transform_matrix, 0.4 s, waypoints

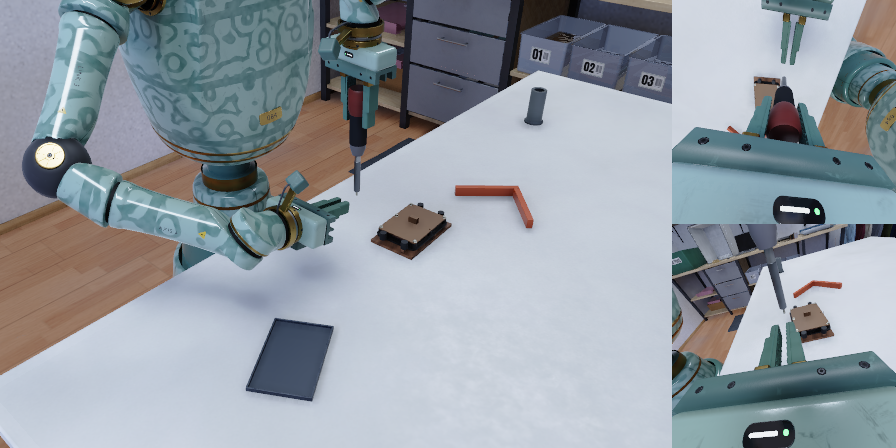R 415 -94 873, 0 98 -19, 100 0 0, 8. L 419 -50 1026, 0 0 -100, -100 9 0, 34. Base. Camera 1022 -780 1446, -55 62 -55, 75 67 0
right matrix: 0.002 1.000 -0.003 0.415 0.186 0.002 0.982 -0.094 0.982 -0.002 -0.186 0.873; gripper: 0.008
left matrix: -0.092 -0.996 -0.004 0.419 -0.996 0.092 0.003 -0.050 -0.002 0.005 -1.000 1.026; gripper: 0.034
base: 0.000 0.000 0.000

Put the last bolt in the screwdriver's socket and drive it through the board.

right matrix: 0.001 1.000 -0.004 0.415 0.187 0.004 0.982 -0.094 0.982 -0.001 -0.187 0.873; gripper: 0.009
left matrix: 0.376 -0.926 -0.007 0.443 -0.927 -0.376 -0.001 -0.018 -0.002 0.006 -1.000 1.012; gripper: 0.025
